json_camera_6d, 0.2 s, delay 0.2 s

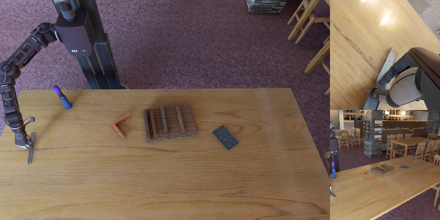R -803 208 1226, -2 53 85, 21 83 -51, 0, tips 13 28 105, 14 46 106, 6 37 60, -9 34 53, -18 33 49. Base. Camera 1180, 2 -52 -85
{"arm": {"position": [-0.803, 0.208, 1.226], "rotation": [0.978, -0.166, 0.130, 0.210, 0.833, -0.511], "gripper": 0.000, "thumb": [0.013, 0.028, 0.105], "index": [0.014, 0.046, 0.106], "middle": [0.006, 0.037, 0.060], "ring": [-0.009, 0.034, 0.053], "little": [-0.018, 0.033, 0.049]}, "base": [0.000, 0.000, 0.000]}

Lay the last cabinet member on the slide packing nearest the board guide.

{"arm": {"position": [-0.802, 0.197, 1.208], "rotation": [0.977, -0.166, 0.130, 0.210, 0.833, -0.512], "gripper": 0.000, "thumb": [0.013, 0.031, 0.104], "index": [0.014, 0.043, 0.105], "middle": [0.006, 0.037, 0.060], "ring": [-0.009, 0.034, 0.053], "little": [-0.018, 0.033, 0.049]}, "base": [0.000, 0.000, 0.000]}
